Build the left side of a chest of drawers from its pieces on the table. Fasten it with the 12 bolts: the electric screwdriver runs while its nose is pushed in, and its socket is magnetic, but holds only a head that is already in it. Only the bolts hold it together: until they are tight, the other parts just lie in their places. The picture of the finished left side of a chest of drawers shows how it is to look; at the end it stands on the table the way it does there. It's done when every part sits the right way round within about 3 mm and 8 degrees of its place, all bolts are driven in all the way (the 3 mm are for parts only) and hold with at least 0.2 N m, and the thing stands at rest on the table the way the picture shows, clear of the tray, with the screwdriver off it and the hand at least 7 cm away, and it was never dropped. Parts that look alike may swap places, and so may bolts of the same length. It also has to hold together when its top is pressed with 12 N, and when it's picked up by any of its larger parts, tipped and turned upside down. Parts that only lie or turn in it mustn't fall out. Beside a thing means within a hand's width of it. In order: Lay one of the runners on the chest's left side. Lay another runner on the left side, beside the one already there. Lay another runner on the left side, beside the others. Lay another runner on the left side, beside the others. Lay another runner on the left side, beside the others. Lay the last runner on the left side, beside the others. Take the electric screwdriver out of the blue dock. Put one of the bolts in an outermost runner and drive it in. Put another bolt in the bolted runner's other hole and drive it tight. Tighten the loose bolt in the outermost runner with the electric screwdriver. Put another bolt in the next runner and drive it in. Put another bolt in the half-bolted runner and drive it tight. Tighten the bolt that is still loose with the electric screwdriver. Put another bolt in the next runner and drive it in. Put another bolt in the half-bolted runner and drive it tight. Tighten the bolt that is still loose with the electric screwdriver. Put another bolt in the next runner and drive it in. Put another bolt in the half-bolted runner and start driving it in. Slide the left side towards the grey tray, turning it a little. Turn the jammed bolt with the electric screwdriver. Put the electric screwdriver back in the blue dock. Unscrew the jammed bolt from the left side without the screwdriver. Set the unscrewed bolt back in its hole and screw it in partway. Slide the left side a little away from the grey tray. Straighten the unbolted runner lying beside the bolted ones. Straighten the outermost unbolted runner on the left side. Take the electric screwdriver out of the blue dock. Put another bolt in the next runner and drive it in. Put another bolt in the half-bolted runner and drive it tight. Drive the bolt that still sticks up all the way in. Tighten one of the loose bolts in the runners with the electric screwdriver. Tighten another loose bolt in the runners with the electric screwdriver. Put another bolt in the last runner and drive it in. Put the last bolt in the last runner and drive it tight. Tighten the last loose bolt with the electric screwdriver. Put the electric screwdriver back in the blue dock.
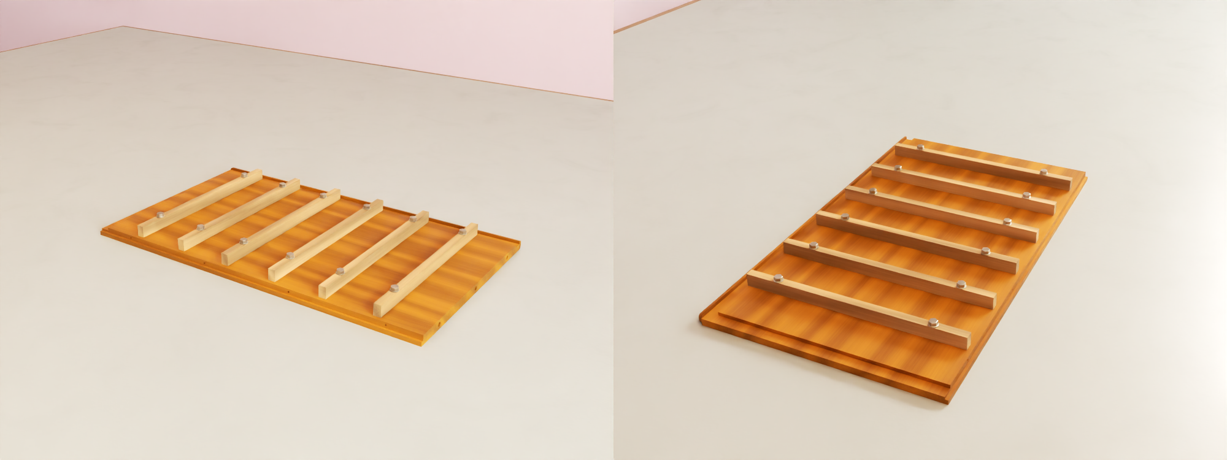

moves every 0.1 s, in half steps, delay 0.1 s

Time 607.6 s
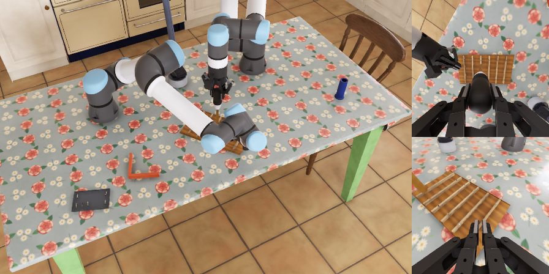C547 R531826555488566574599500516006 L507777566500600499411501546036

R414496451489538500500
R412500457487540501500
R413500459487542501500
R411502459486546502500
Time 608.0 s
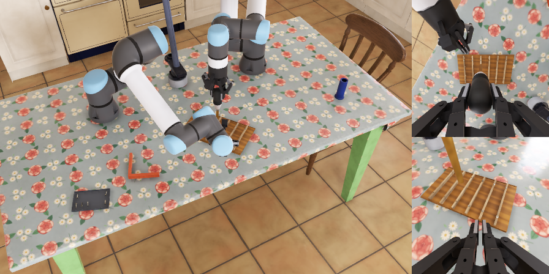C547 R512825544508571570599500488006 L507777566500600498411501545036

R413502460485548504504
R415502460485550504500
R417502461484550506500
R418502464485552509500
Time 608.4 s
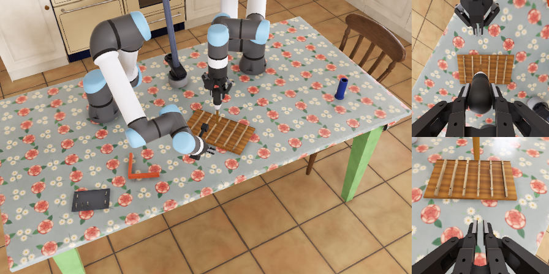C547 R493826535530578555588500452009 L507777566500600498411501545036

R419502465487552510500
R420504463489552510500
R420504463490554513500
R420502463490554513500
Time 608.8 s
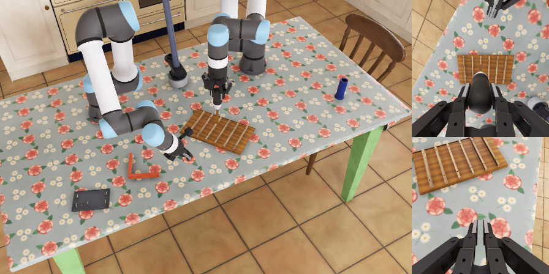C547 R475827527542584533562500422009 L507777566500600498411501545036

R420502463491554516500
R422504464493554516500
R420504463495554515500
R418504462497556516500
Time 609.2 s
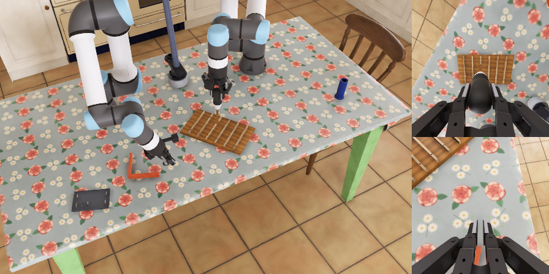C547 R457827519542590511525500403009 L507777566500600498411501545036

R419502460496554518500
R419502460499554517500
R418502462502554516500
R418504464504554517500
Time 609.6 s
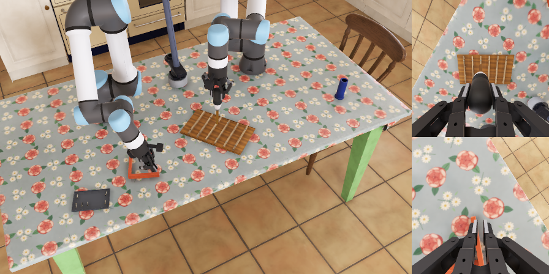C547 R439828511533594495483500401009 L507777566500600498411501545036

R418504464505554518500
R418502462506552516500
R417500461507550514500
R415500460509550515500
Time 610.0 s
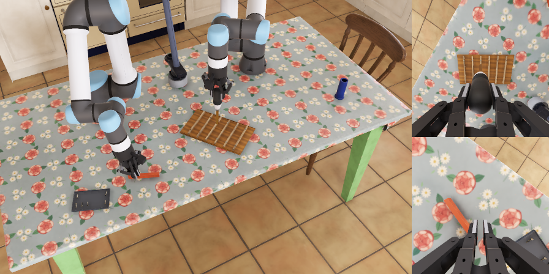C547 R421828503520597488446501416009 L507777566500600498411501545036

R413502460510550513500
R411502459510548511500
R408502460510546511500
R408502460511544509500
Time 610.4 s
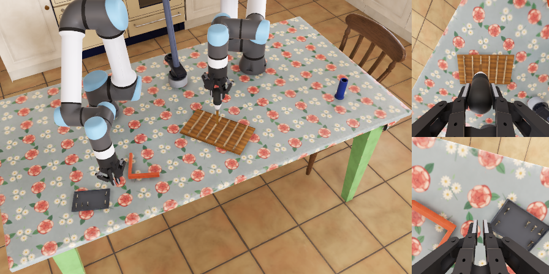C547 R401829495508599491419501442009 L507777566500600498411501545036

R410506461510540507500
R408512462510538507500
R417518466508532506500
R440530473507522503500
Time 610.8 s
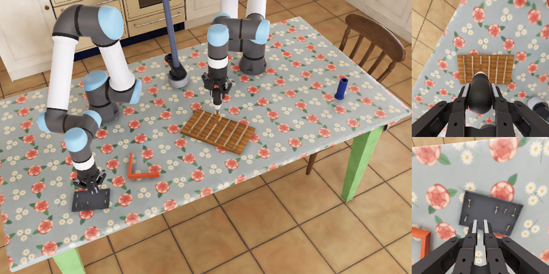C547 R381831486501600497405500469009 L507777566500600498411501545036

R465536485504514502500
R485532494
R497520497
R500510500
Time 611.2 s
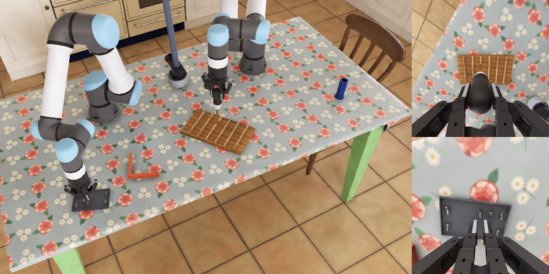C547 R374838483501600500402501478009 L507777566500600498411501545036

hold
hold
hold
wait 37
R501504498
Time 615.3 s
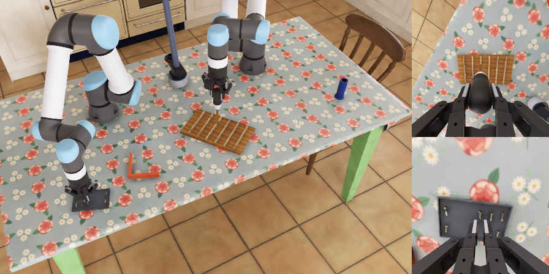C547 R374838483500600499403500478009 L507777566500600498411501545036

R501510498
R503512499
R503510499
R501510498
